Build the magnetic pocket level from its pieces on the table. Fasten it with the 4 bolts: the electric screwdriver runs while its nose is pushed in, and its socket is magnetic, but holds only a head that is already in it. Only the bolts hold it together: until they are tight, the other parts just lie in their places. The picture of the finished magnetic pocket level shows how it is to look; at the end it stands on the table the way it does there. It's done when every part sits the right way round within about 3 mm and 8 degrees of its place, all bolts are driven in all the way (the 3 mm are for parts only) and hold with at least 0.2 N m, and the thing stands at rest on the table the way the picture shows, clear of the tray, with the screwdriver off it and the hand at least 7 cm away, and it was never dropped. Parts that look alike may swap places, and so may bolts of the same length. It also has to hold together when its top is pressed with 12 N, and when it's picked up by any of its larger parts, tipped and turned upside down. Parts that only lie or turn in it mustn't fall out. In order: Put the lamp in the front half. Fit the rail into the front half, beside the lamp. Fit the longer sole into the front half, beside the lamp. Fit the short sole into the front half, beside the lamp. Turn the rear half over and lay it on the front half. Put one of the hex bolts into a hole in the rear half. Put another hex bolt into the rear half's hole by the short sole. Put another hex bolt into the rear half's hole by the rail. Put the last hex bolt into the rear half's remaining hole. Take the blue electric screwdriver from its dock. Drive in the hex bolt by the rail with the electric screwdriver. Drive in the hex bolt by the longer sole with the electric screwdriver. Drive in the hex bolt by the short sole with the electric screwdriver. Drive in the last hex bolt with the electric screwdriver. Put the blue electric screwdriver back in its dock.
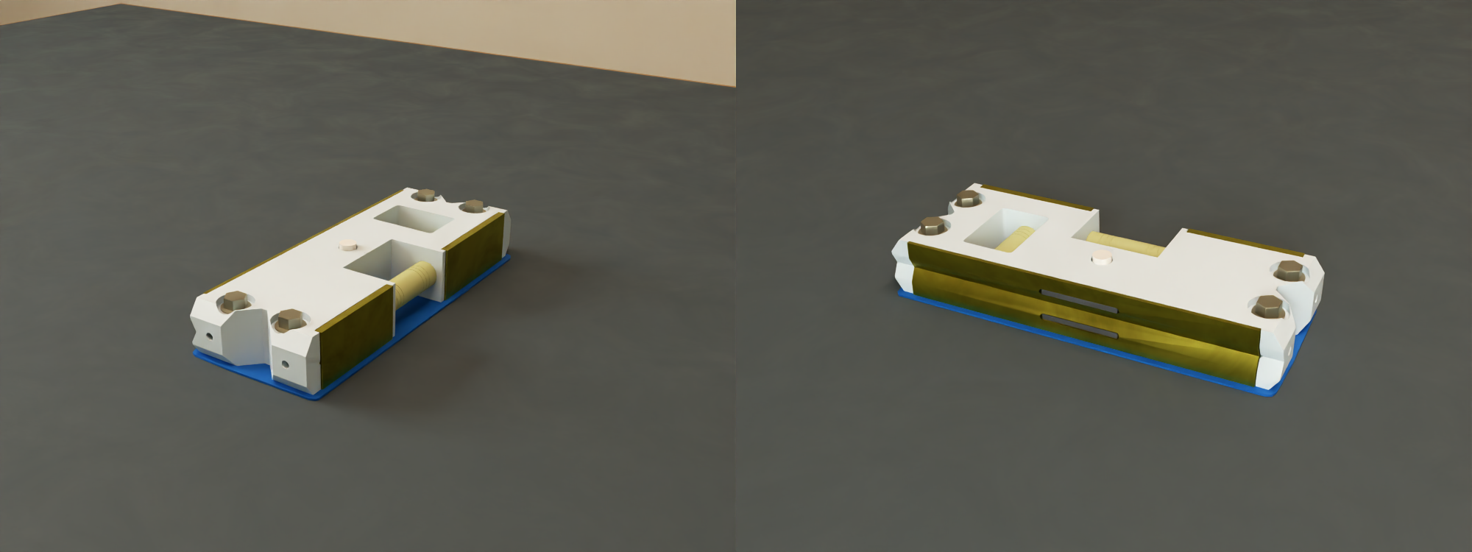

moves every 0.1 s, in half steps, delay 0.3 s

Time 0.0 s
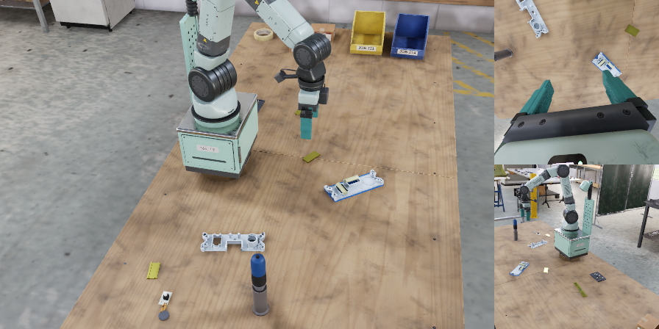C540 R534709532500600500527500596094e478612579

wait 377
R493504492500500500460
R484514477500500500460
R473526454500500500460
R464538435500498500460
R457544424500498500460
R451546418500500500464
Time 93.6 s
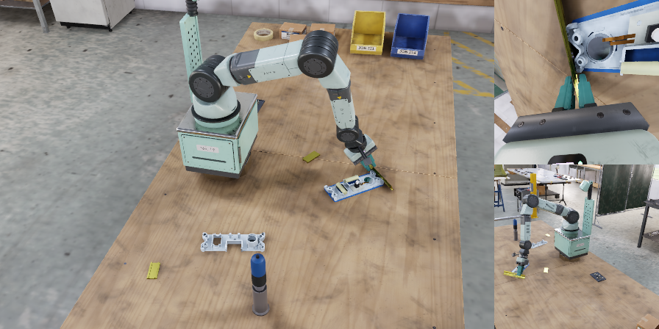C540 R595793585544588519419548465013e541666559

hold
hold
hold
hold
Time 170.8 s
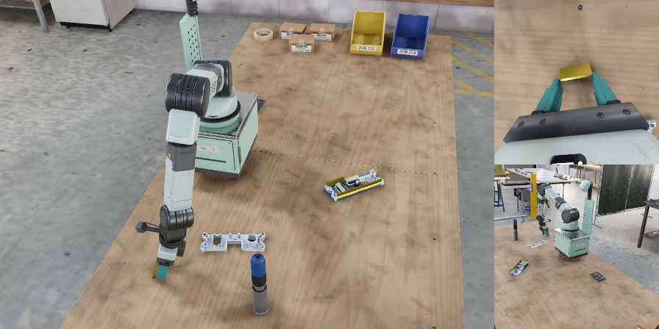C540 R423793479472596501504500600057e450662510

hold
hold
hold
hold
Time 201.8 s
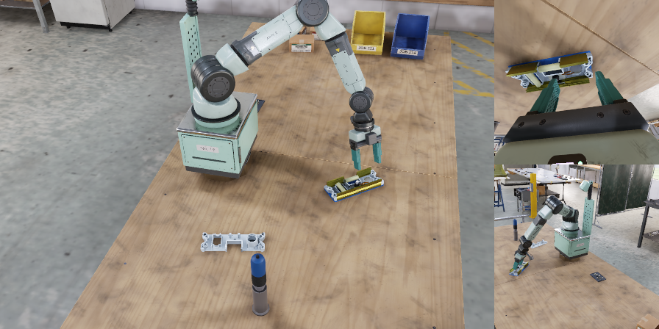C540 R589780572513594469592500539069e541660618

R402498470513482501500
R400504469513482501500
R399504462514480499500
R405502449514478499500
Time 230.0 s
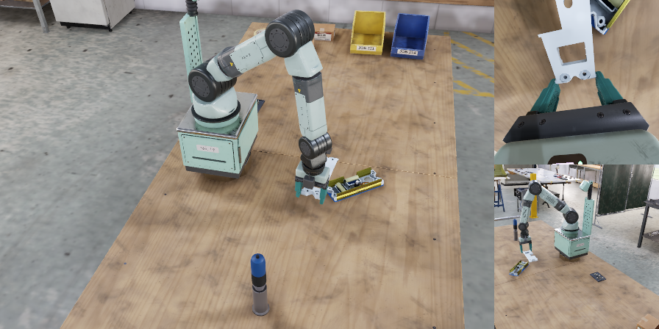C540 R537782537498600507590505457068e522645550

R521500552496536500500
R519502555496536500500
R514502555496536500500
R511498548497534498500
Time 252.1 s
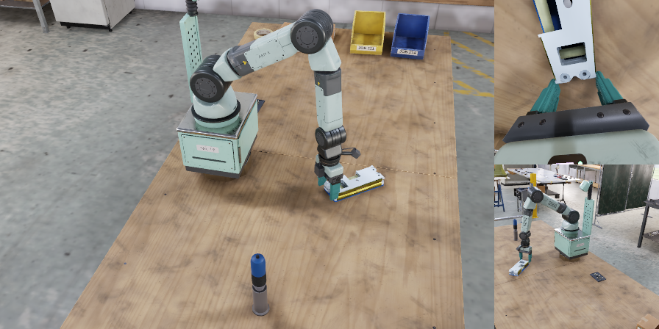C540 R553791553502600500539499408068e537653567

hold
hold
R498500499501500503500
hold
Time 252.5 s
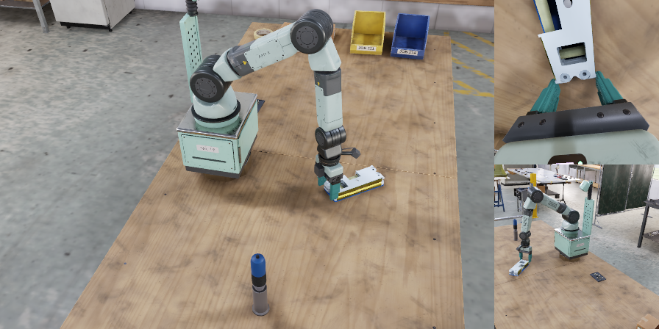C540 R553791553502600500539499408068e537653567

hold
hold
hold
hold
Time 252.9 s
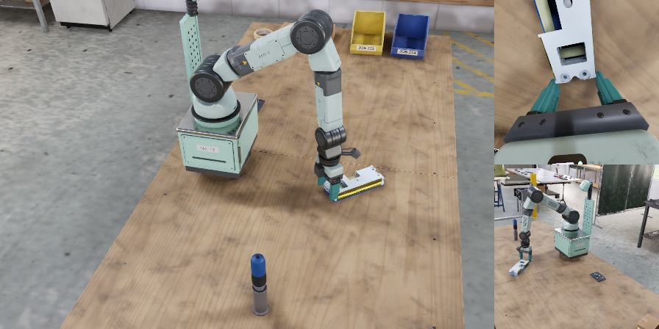C540 R553791553502600501539500408068e537653567

hold
hold
hold
hold
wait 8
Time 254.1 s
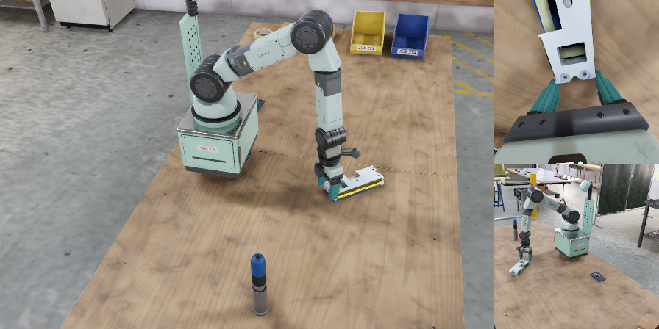C540 R553791553502600501539500408068e537653567

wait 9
R500502500500500500514
R500502500500500500508
hold
R500500500499500502500
R500500500
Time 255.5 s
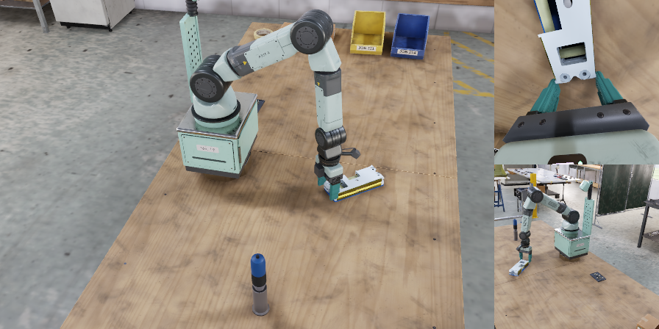C540 R553791553502600501539500408068e537653566

hold
hold
hold
hold
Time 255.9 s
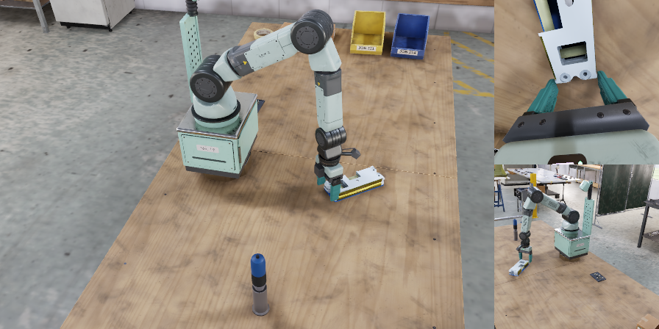C540 R553791553501600500539500408076e537654567

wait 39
R500500500500500500460
R500500500500500500460
R500500500500500500460
hold
R500500500500500500490
R500500500500500500490
R500500500500500500490
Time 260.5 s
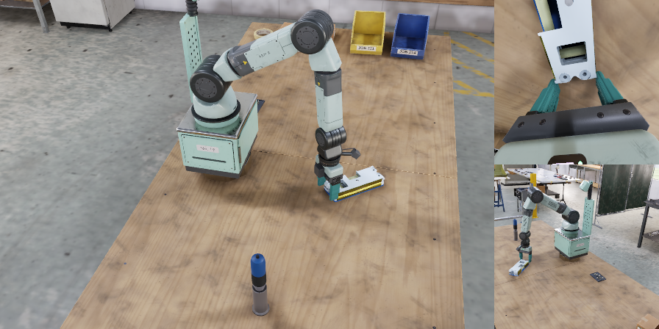C540 R553791553501600500539500408068e537654567

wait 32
R501502498498500499500
R501502498497498498500
R501502498497498498500
R498502499495498497500
R498502499498500499500
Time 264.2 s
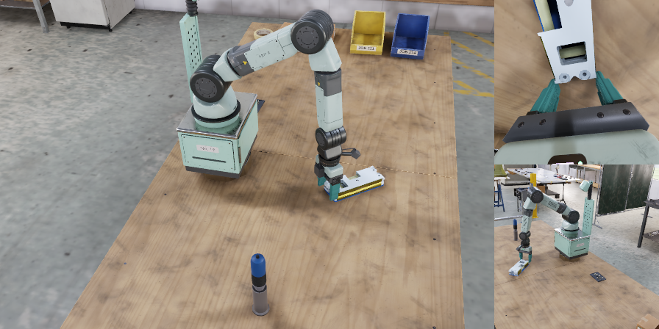C540 R553791553502600500539499408068e537654567

R499504502503500502500
R502504501505500503500
hold
hold
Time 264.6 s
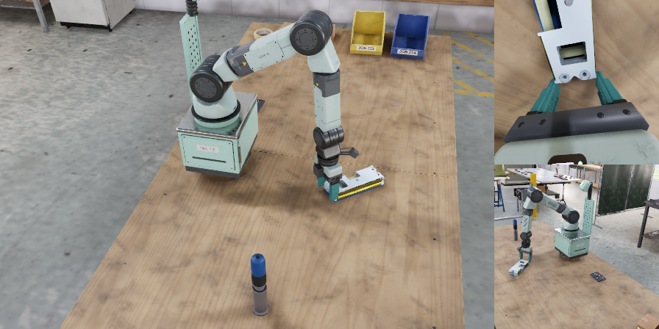C540 R553792553503600498540497408068e536654565

R498500499
R499500497
R501500498
hold
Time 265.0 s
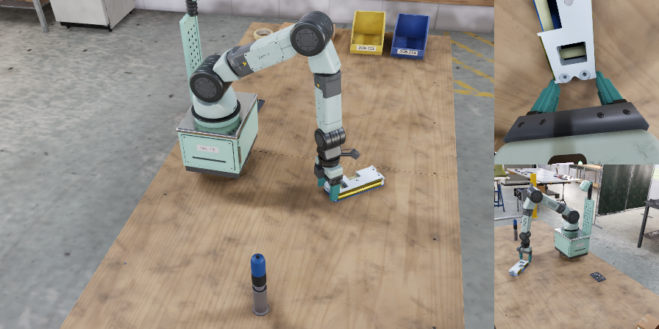C540 R553792553503600500540499408068e537654565

R498500499
R499500497502500501500
R501500498
hold
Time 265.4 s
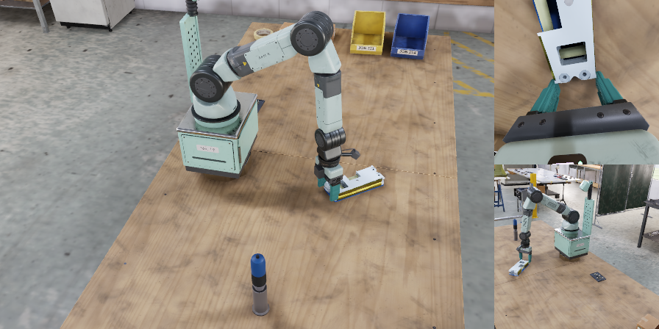C540 R553792553502600500540499408068e537654566

R499500502
hold
hold
R499500502
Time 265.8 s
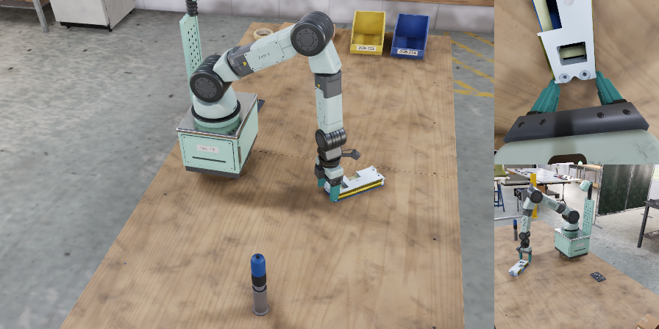C540 R553792552502600501540500408068e537654566

hold
hold
hold
hold
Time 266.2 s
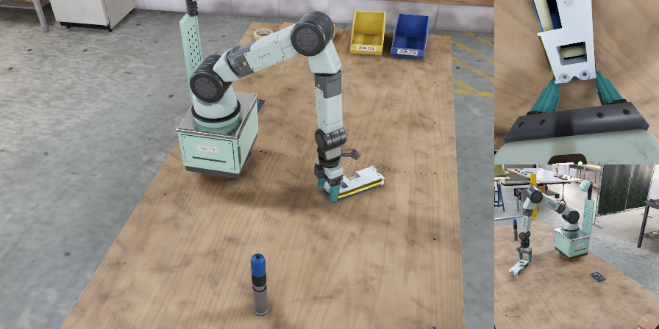C540 R553792553502600501540500408068e537654566

hold
R501500498
hold
hold
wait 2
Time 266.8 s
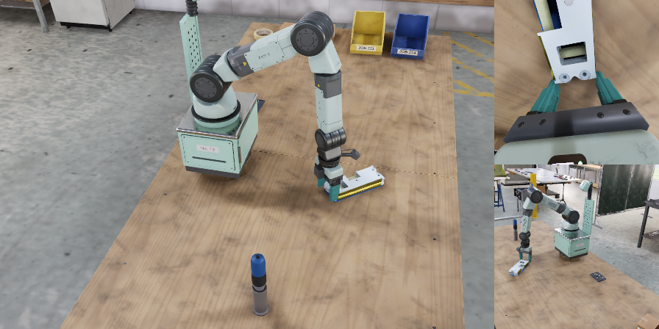C540 R553792553502600501540500408068e537654566

hold
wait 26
R499500502502500501514
R499500502502500501508
R500500500
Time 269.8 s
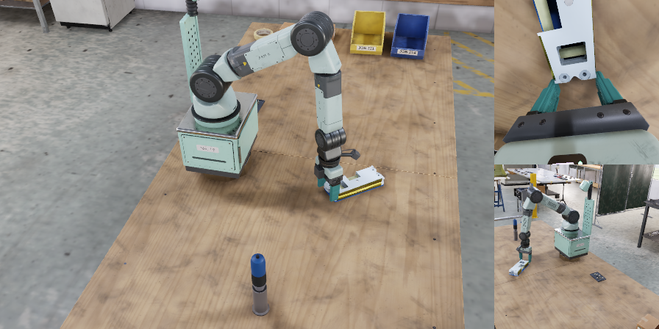C540 R553792553502600501540500408068e537654566

hold
hold
hold
hold
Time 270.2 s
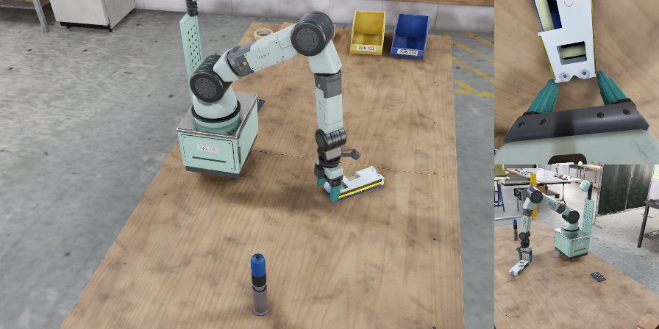C540 R553792553501600501540501408076e537654566

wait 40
R500496500
R500488500
R500478500
R502470501
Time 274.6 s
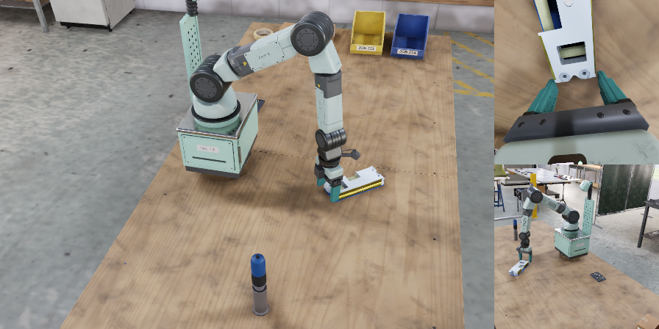C540 R553792553501600502540501408076e537654566

R507468504
R516470509
R531480514
R549492519
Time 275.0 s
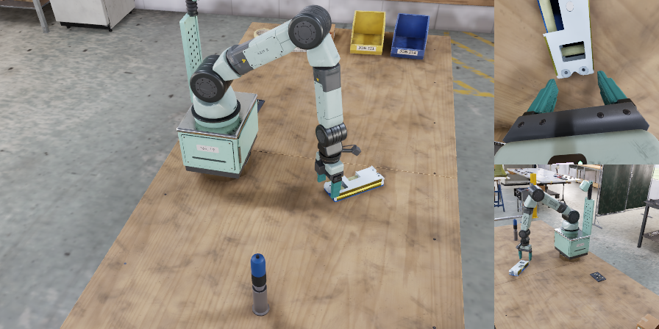C540 R553787553501600502540501408076e536651568

R560500524
R561504526498500499460
R561502526498500499460
R558502524500500500460
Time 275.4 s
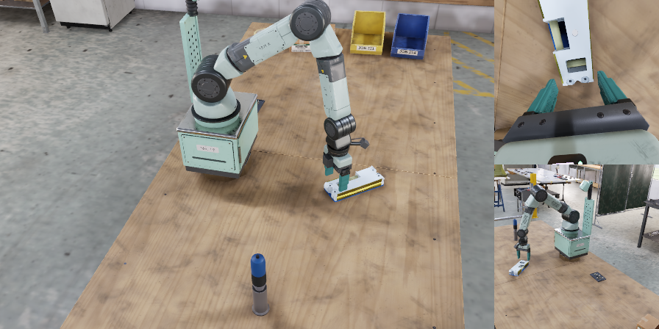C540 R561783556501600502540501408076e537649577

R558500524
R561500526500502500500
R561502526
R557506526
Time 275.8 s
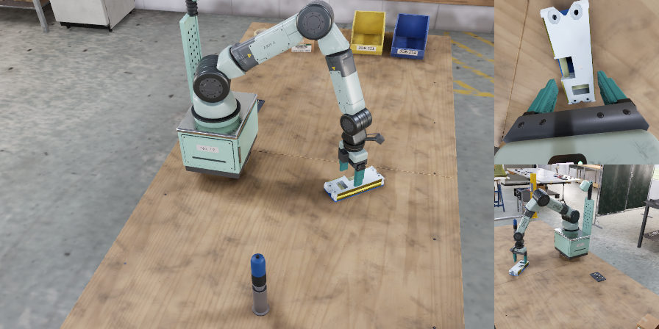C540 R576784562501600501540501408076e542655589

R542508520500500500460
R523512509500500500460
R504514500
R499512497
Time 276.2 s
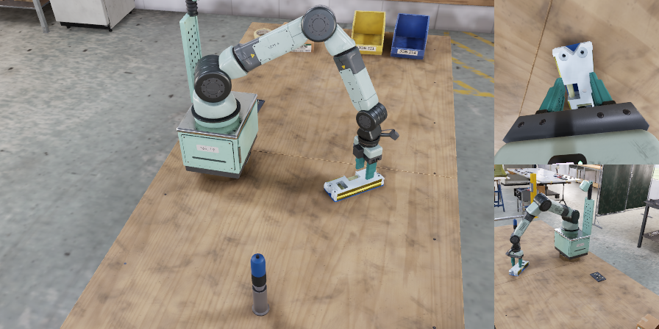C540 R587784567501600501539501408041e545660594

hold
R500502500
hold
hold
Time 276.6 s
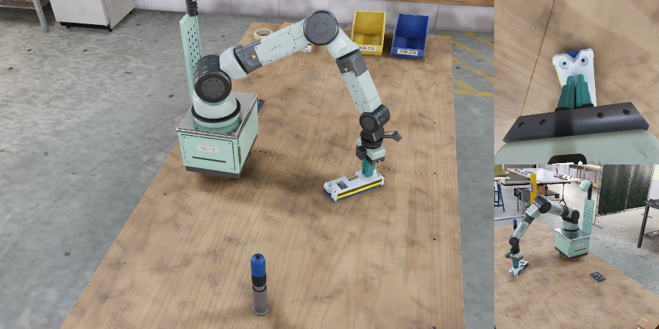C540 R588787568501600501539501408006e546663595

hold
R500502500
R500506500
R500510500
R500512500
R500512500
hold
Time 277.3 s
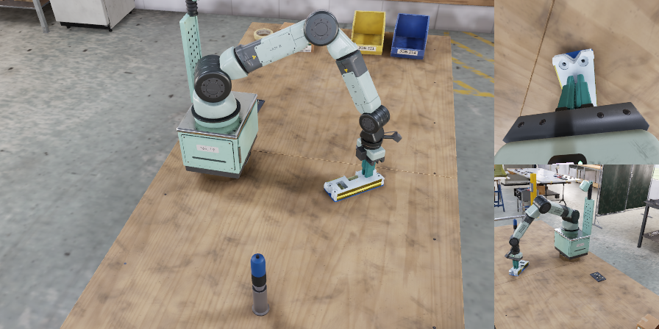C540 R588788568501600501539501408006e547664595

R500508500498500499500
R500508500
R499508502500500500500
R500510500
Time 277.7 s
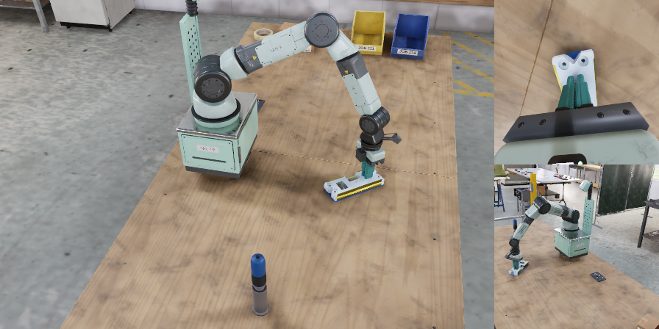C540 R588789568501600501539501408006e547665595

R498510499
hold
R501512498
hold
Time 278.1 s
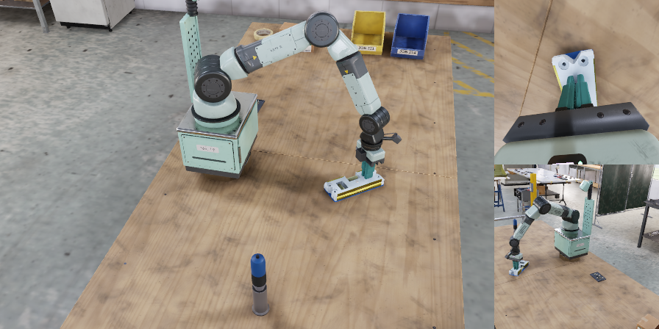C540 R588789568500600501539500408006e547665595

R502510501
hold
R499510502
R500510500
hold
hold
R500512500
hold
hold
R500510500
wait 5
R500504500
R503496499
R503484499
R502470501
R501472503
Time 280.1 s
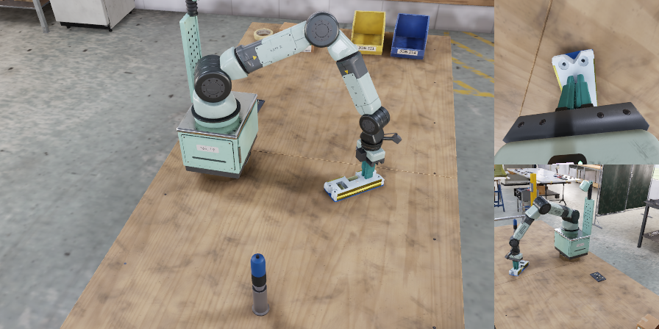C540 R588789568500600501539501408006e547665595

R501482503
hold
R500498500
hold
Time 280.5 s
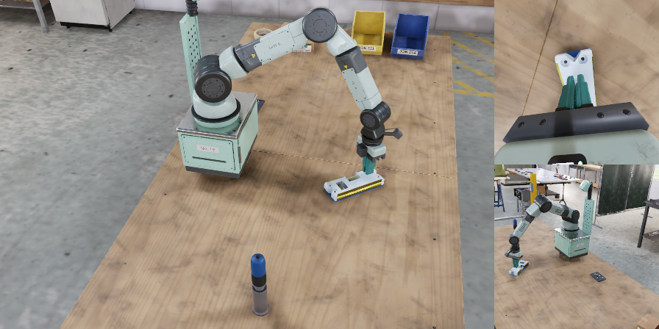C540 R588784568501600501539500408006e546662596

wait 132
R500490500
R499476497500500500513
R489470510502496501500
R474474529504488505500
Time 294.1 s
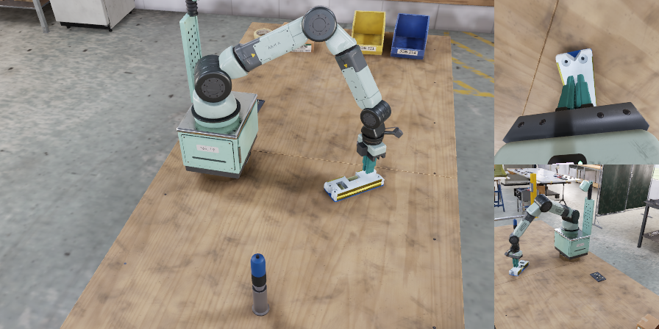C540 R588783568501600501539501408006e545661596

R460484548507478508500
R451492557510470511500
R447500564512468512500
R444504569515466511500
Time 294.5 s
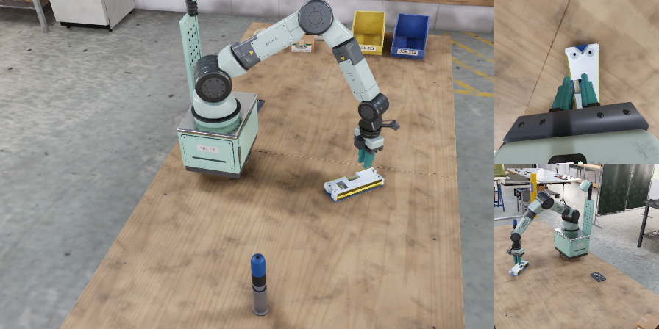C540 R585777572498600503545503411019e543656598

R446506573516466512500
R452504574516466512500
R460504576517466510500
R474504573517468507500
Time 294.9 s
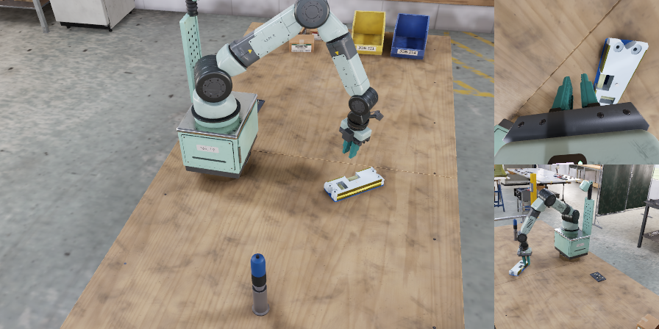C540 R573778586489599511565515425019e540652600

R481504572519468507500
R483502573519468507500
R480500574519468507500
R480502578520468505500
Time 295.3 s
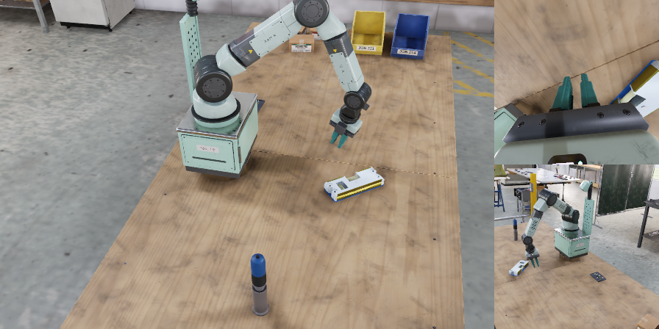C540 R565779605478595520581530449019e539651602

R475504587522470506500
R467502596523470504500
R462500596524470502500
R459502594524470502500
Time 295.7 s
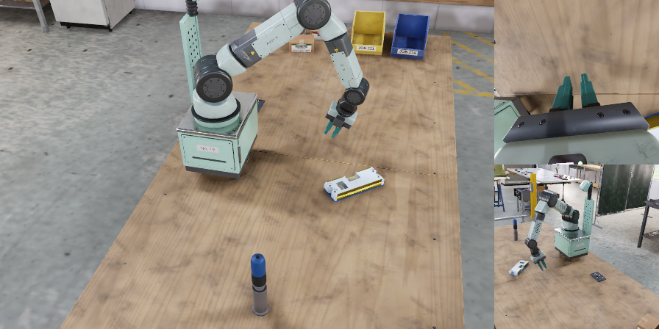C540 R561779619469591526588538472019e540653604

R455502592526472503500
R450502594526472503500
R441502589527472502500
R430502584528472500500
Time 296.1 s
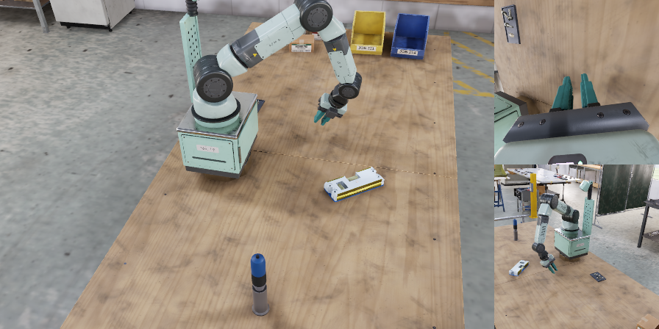C540 R551779643459584535590543503019e542657608

R422500577528474500500
R417496574528476500500
R414498568529476498500
R411504561529476498500
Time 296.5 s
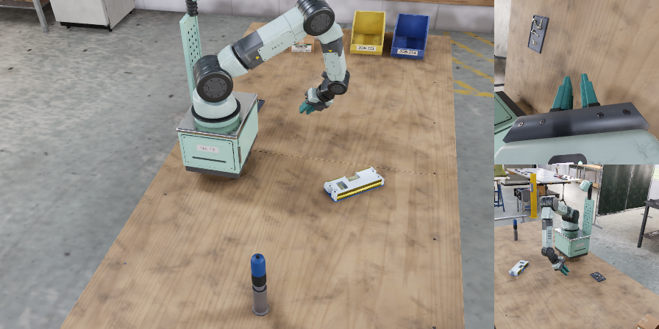C540 R537780661450576541587540530019e543661611

R411506552529478498500
R415502543532478498500
R418500533532480498500
R414500528533480496500
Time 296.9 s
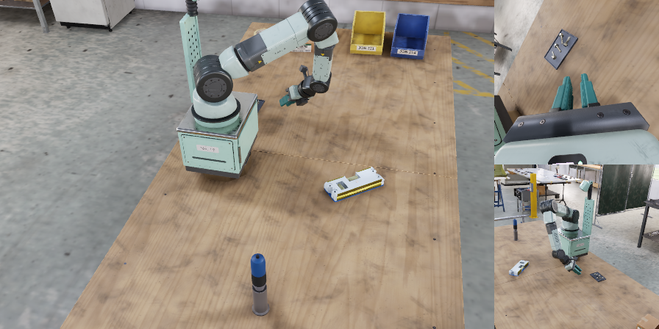C540 R520780673444568547580532550019e545665611

R414500524533480496500
R418502522533480496500
R429508519527484497500
R448520514517492498500
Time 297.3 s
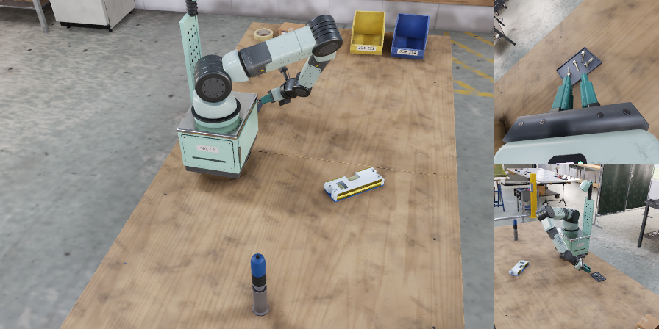C540 R499780681437557553570513570019e551680605

R470526508510496499500
R488528505
R499520502
R500510500
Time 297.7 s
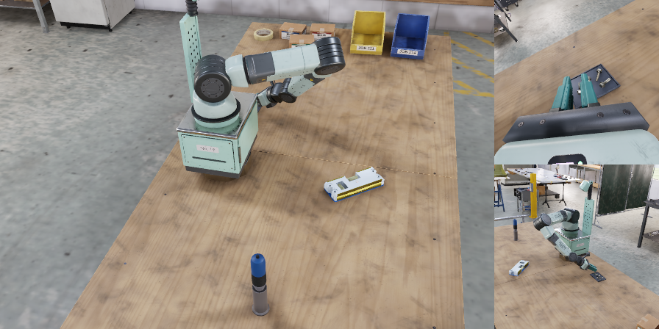C540 R487784685434550556564501576019e554695603

hold
hold
hold
hold
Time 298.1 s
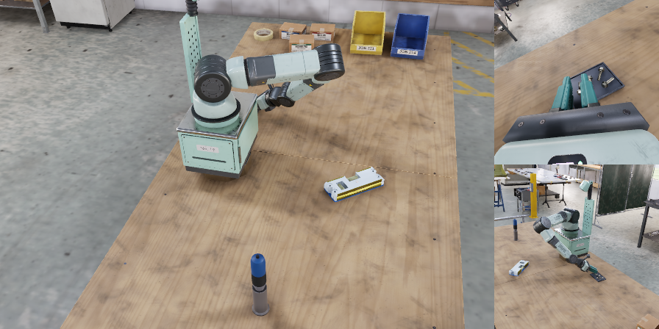C540 R487787685434550556564500576019e554698604

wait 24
R500502500
R501506503
R501510503
R500512500
R500512500500502500500
R502512501
R502510501500502500500
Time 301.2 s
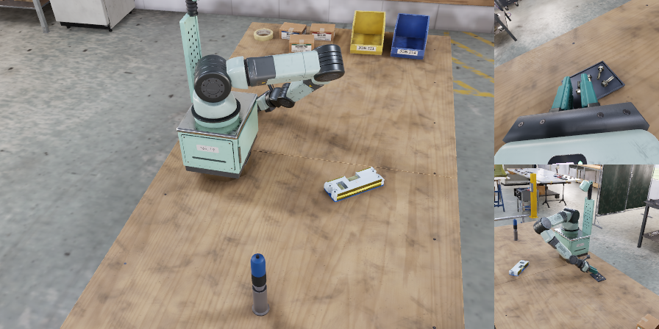C540 R487788685434550556564500576019e554700604

R499510502
R499510502
R500508500
R500506500
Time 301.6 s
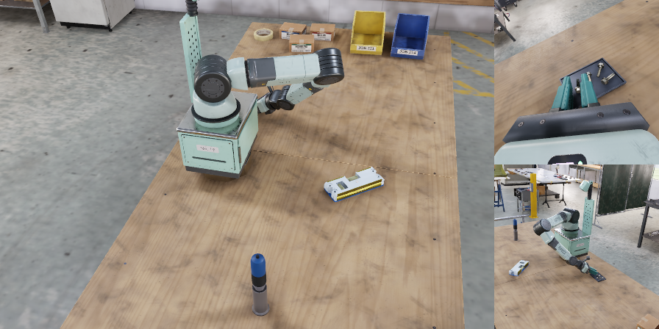C540 R487790685434550557565500576019e554702604

R500506500500502500500
hold
R500504500
R500506500
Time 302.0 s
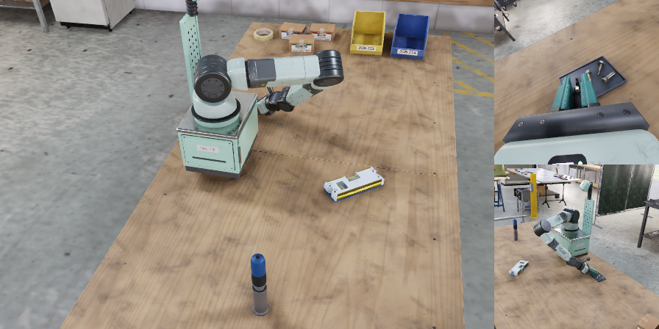C540 R487792685434550557566500575019e554704604

R500500500
hold
hold
hold
